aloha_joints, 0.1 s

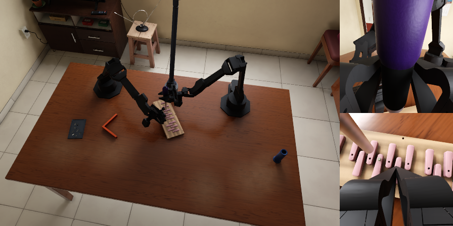R joints 54 33 86 41 60 79, 262 2 35, -39 43 -81, 72 69 2, 0. L joints 71 9 125 -1 -44 1, 229 -28 210, 31 -95 1, -95 -31 -1, 29. Camera 1114 200 1395, -54 -10 -83, -18 98 -1
[1.237, 0.155, 2.175, -0.023, -0.766, 0.009, 0.45, 0.938, 0.580, 1.499, 0.718, 1.052, 1.379, 0.00]

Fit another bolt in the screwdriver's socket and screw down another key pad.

[1.237, 0.140, 2.169, -0.023, -0.743, 0.009, 0.29, 0.938, 0.580, 1.499, 0.718, 1.052, 1.379, 0.00]
